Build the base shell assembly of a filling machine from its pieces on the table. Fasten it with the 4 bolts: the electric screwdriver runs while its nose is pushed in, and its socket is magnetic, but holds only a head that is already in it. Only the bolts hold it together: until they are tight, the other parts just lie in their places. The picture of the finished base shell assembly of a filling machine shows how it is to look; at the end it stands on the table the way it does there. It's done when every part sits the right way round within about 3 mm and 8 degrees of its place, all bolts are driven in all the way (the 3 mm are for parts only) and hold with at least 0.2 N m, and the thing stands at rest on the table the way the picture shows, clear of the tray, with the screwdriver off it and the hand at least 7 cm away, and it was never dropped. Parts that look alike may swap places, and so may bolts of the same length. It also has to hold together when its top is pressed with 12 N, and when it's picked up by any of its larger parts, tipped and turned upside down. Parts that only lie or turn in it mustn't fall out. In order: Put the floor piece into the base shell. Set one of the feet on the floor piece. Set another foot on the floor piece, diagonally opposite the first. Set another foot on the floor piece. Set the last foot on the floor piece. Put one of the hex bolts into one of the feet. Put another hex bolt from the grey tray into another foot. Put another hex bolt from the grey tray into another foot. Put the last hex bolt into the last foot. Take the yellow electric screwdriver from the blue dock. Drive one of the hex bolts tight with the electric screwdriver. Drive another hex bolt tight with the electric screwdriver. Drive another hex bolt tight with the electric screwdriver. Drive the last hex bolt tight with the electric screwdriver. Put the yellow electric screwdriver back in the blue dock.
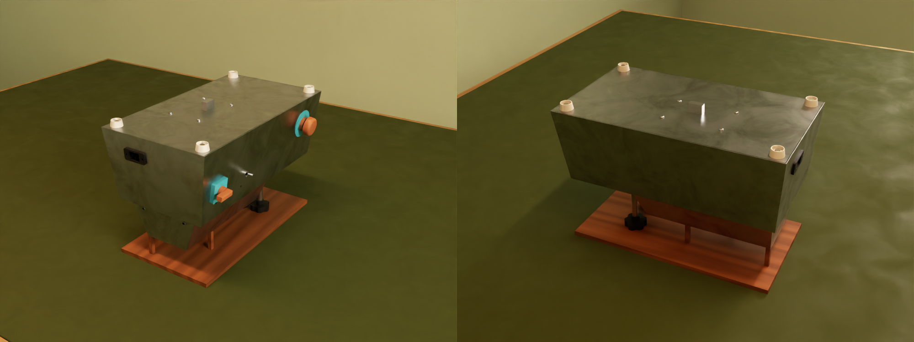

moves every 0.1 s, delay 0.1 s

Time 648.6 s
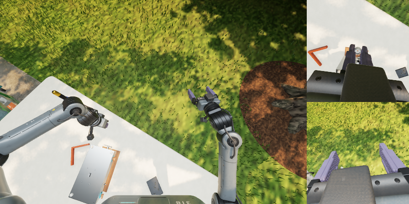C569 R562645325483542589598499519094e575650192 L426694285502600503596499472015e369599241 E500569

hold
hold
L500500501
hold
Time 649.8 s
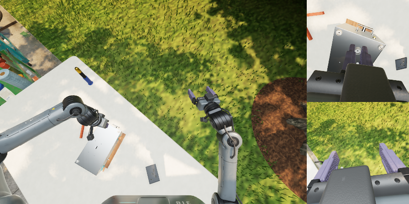C569 R554644323480542589598499522094e571649192 L421690279502600502597498475015e365596241 E500569

B443486571
B446487567
B452489560
B460491549
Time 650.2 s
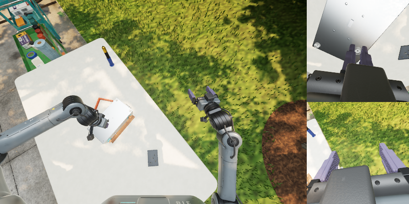C569 R560644324483542589598499519094e573650192 L426691283503600502596498472015e368596241 E500569

B470494538
B481496524
L500499502
hold
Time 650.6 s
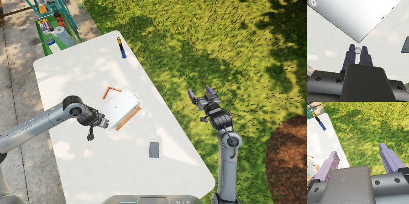C569 R560645324484542589598499519094e573650192 L426691284503600502596498472015e367597242 E500569

hold
hold
hold
hold
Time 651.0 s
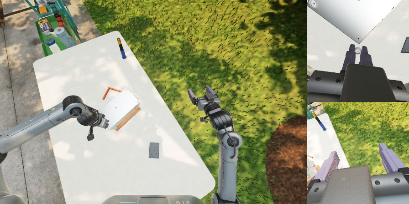C569 R560645324483542589598499519094e573650192 L426691284502600502596498472015e367597242 E500569

hold
hold
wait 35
L500505500
L500514501
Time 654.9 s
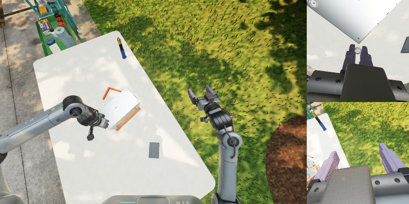C569 R560645324483542589598499519094e573650192 L426691284502600502596498472015e367597242 E500569

L500521501
L499522501
L499516501
L500507500
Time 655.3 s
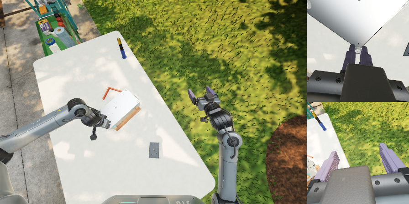C569 R560645324483542589598499519094e573650192 L426700284502600502596498472015e369600242 E500569

hold
hold
hold
L500500500
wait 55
L500503500
L502508500
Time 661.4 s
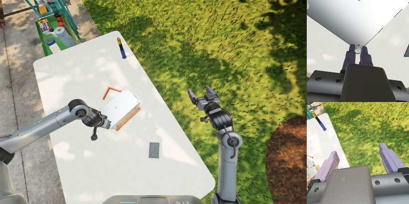C569 R560645324483542589598499519094e573650192 L426701284502600502596498472015e369601242 E500569

L503510500
L502509501
L500508500
L499507499
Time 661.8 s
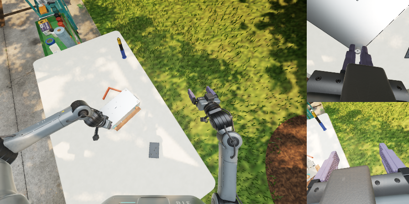C569 R560645324483542589598499519094e573650192 L426705285502600502596498472015e370603242 E500569

L500505500
hold
L500501501
hold
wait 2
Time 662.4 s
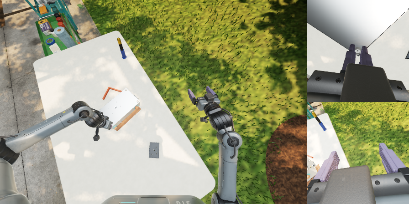C569 R560645324483542589598499519094e573650192 L426706284503600502596498472015e371604242 E500569

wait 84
L500501500500500500514
L500501500500500500510
hold
hold
hold
hold
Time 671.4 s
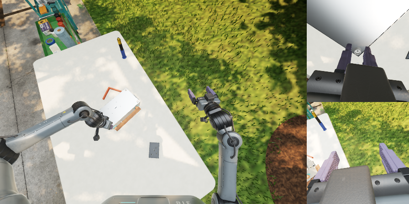C569 R560645324483542589598499519094e573650192 L426707284503600502596498472026e371604242 E500569

L501495501
L501487500
L504478499501500500500
L511472495
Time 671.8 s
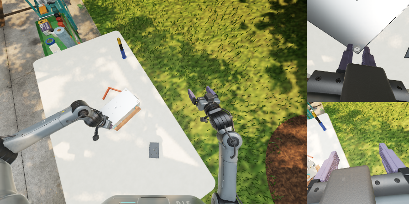C569 R560645324483542589598499519094e573650192 L427703284503600502596498472025e370603242 E500569

L522475491502501499500
L536485487503501499500e507498514
L544498483503501499500
L548507484504501498500
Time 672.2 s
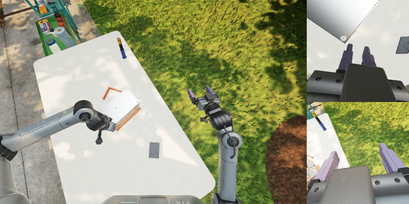C569 R560645324483542589598499519094e573650192 L439694280504600506596498471025e371601245 E500569

L548513482504501498487e524524515
L547516481505501499500
L547518482505501499500
L546521483505502498500
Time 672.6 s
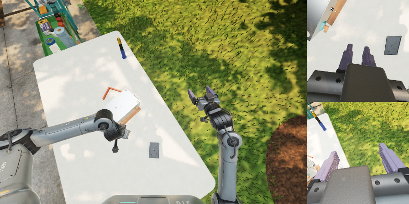C569 R560645324483542589598499519094e573650192 L457699274506599512595498469025e382611252 E500569

L544524484505502498500
L544527485505501498500e531525501
L544528485505501498500
L541528486505501498500
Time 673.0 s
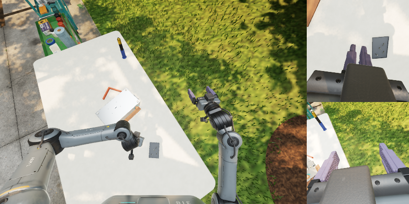C569 R560645324483542589598499519094e573650192 L480711266509598520594498467012e396623254 E500569

L538530486505501498500e528516501
L536533487505502498500
L535536489505502498500
L533538490505501498500e539508508
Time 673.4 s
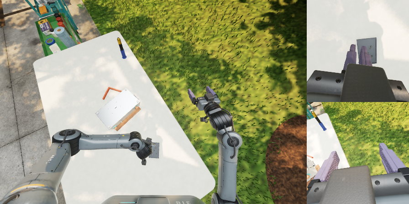C569 R560645324483542589598499519094e573650192 L497724260511596527594499465012e409631254 E500569

L528539491504501499500
L520539493503501499500
L511535494502501499500e528506499
L504526497
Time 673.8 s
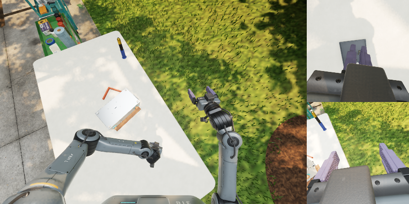C569 R560645324484542589598499519094e573650192 L507740257513594531593500464012e426635255 E500569

L501516501501500499500
L500507500
L500502499
L500500500
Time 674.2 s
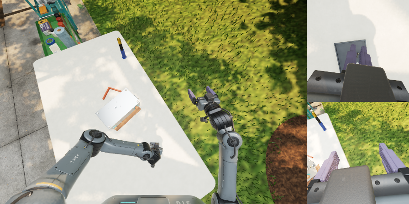C569 R560645324483542589598499519094e573650192 L508747256513593533593500463012e432637254 E500569

hold
hold
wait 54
L501502500
L502506499499499500500
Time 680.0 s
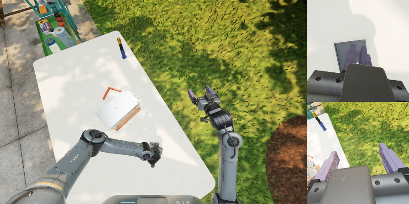C569 R560645324483542589598499519094e573650192 L508747256514593533593499463012e431636254 E500569

L502508498
L500507498
L499505499
hold
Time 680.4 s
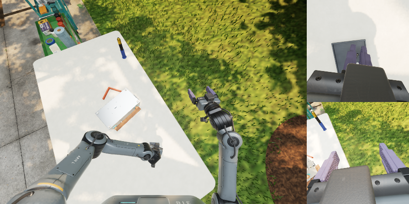C569 R560645324483542589598499519094e573650192 L509750256513594532593499464012e433638253 E500569

hold
L500500500500500500488
hold
hold
hold
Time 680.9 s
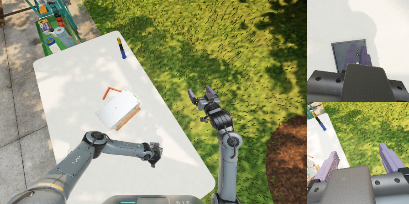C569 R560645324483542589598499519094e573650192 L509751255513594532593499464012e433638253 E500569

hold
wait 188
L500499500
L500491501
L499481501
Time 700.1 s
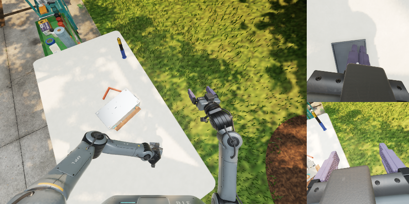C569 R560645324483542589598499519094e573650192 L509751255513594532593499464006e433638253 E500569

L499469502e485492508
L498460503
L498453506
L496450507e475498496
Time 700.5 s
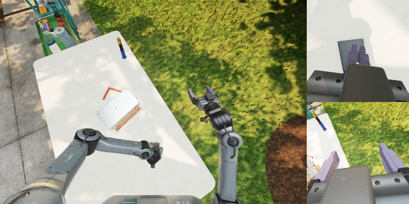C569 R560645324483542589598499519094e573650192 L509738256514594532593499464006e426635255 E500569

L495450508
L493450511e479508480
L491451512500503498500
L491452514501507496500
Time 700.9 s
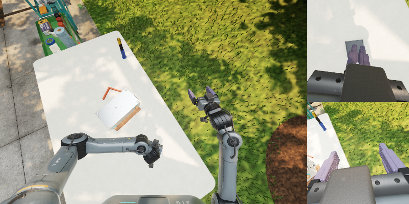C569 R560645324483542589598499519094e573650192 L506715260514594532593498464006e416636250 E500569

L491452516502510494500e478495494
L492452516502511492500
L491453518501511490500
L490455519501511489500e462471509
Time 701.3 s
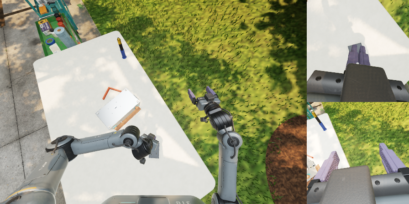C569 R560645324483542589598499519094e573650192 L503694266527591531587491451006e405634247 E500569

L486457522502511488500
L482459526503510486500
L477466527504508485500
L473473529506506485500
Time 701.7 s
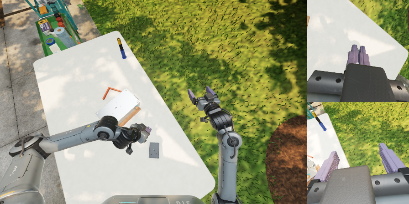C569 R560645324483542589598499519094e573650191 L498674275547584528575478438006e387620247 E500569

L468486530508503485500
L463499529510500485500
L459511525513497486500
L457519521515495487500
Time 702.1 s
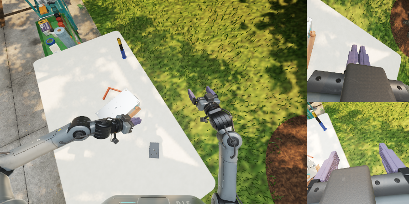C569 R560645324483542589598499519094e573650191 L482667289567565535566470431006e368607231 E500569

L456523515517492487500
L454524510518490488500
L452524503520489490500
L452522498521488491500
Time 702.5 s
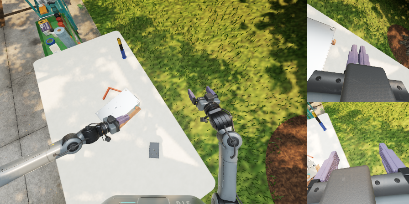C569 R560645324483542589598499519094e573650191 L463674295572540556568475431006e361602216 E500569

L452519492522487492500e506517480
L452517487522486493500
L452514482521487494500
L453514479520488495500
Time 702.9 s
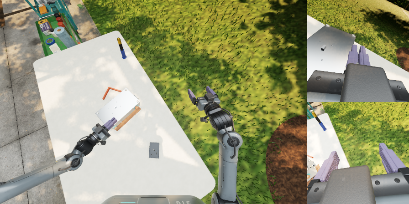C569 R560645324483542589598499519094e573650192 L442679292563510577578488438006e363607207 E500569

L462519481517490496500
L476525485513493497500
L489525491507495498500
L497521496
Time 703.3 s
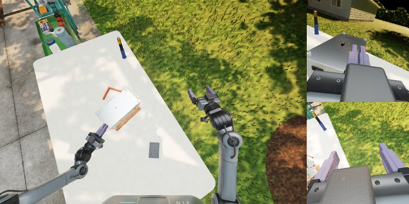C569 R560645324483542589598499519094e573650192 L427687285553489584584498446006e374622198 E500569

L499513499
L500506500
hold
L500501499500500500500
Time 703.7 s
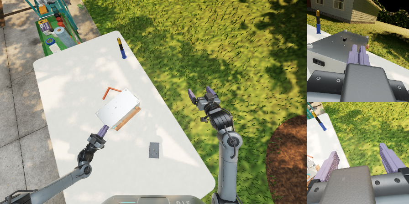C569 R560645324483542589598499519094e573650192 L427691285552488585585498448006e379628196 E500569

hold
hold
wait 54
L502502502
L504506504
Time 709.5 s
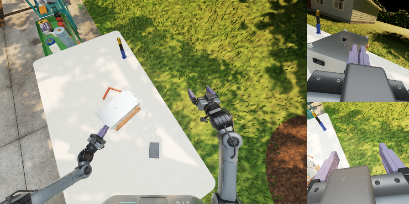C569 R560645324483542589598499519094e573650192 L427691285552488585585498448006e379628196 E500569

L503506503
L501503500
L498501498
L498501497
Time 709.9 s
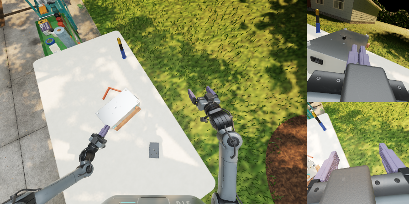C569 R560645324483542589598499519094e573650192 L428693285552488585585498448006e381630197 E500569

L499501499
L500500501
L500500503
L500500503
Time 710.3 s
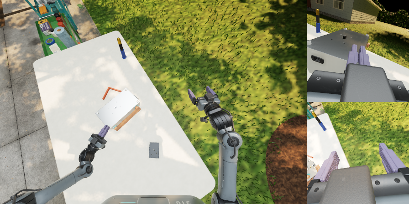C569 R560645324483542589598499519094e573650192 L427693285552488585585498448006e381630197 E500569

hold
L500500499
L500501498
L500500498
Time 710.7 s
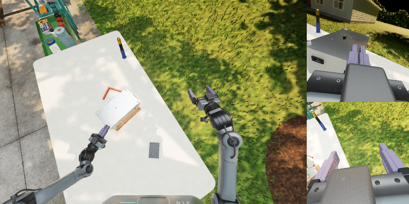C569 R560645324483542589598499519094e573650192 L427694285552488585585498448006e381630197 E500569

hold
L501501501
hold
L500500500
